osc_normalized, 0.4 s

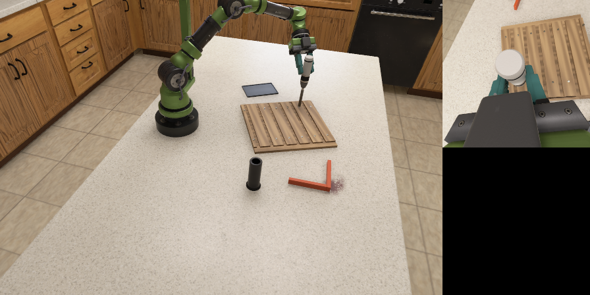R 448 249 186, 34 -62 -70, -88 -47 -1, 33. Camera 465 -930 772, -22 72 -66, 95 30 1

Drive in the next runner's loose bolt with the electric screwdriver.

[0.001, 0.001, -0.020, 0.000, 0.000, 0.000, 0.50]
